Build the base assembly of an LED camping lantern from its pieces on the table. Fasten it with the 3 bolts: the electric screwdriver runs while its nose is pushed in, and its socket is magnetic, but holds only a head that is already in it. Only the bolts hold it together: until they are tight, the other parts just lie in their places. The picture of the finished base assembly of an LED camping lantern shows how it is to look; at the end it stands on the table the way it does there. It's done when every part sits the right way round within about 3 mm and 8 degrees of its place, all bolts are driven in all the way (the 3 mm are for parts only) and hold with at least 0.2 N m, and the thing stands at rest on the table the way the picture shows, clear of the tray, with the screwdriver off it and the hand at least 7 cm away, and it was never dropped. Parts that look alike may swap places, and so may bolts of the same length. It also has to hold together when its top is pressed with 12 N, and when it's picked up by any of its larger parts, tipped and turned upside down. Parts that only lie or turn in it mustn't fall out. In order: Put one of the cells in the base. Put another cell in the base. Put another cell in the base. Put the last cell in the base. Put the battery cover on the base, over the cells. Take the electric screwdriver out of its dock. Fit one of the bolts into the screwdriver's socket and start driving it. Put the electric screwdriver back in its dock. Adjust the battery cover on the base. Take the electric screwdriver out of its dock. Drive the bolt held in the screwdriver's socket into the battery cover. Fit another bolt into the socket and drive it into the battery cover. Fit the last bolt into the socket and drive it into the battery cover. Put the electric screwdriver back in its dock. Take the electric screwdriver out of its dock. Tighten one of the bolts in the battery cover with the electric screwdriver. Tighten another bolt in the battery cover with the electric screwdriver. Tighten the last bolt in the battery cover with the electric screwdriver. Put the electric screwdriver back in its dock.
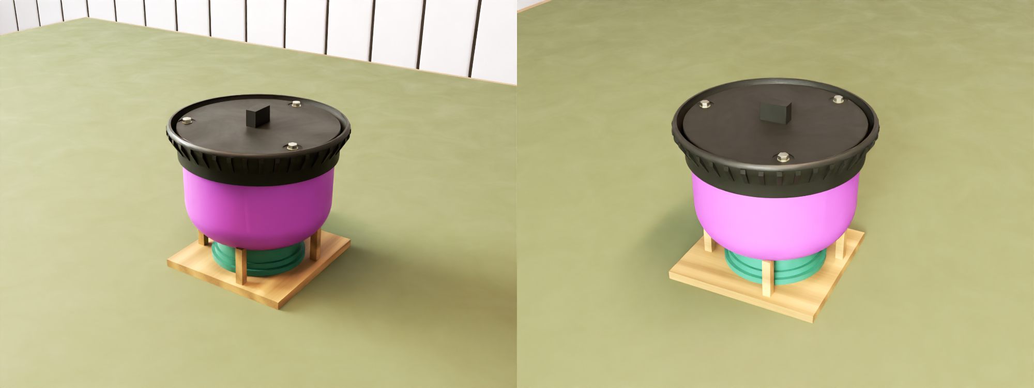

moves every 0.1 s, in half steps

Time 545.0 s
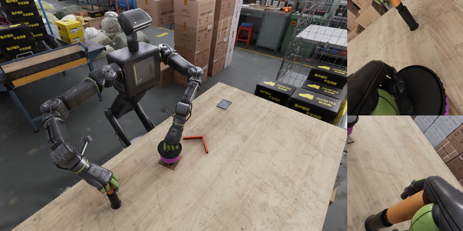C539 R430679355500600500598500479056t515511624i524582625m506582625r490540566l479539559e365631420 L494693417500600500548500588005t518468607i519441608m506456567r490459560l479459554e531635509

hold
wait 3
L501498502500502500500
L501498502500504500500
L500500504500504500500
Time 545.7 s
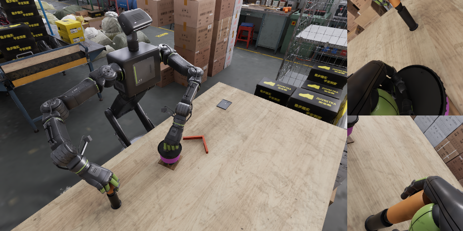C539 R430678355500600500598500479056t515511624i524582625m506582625r490540566l479539559e365631420 L494693417500600500549500587005t518468607i519441608m506456567r490459560l479459554e530636508

hold
L500502504
L499498503t500498499
hold
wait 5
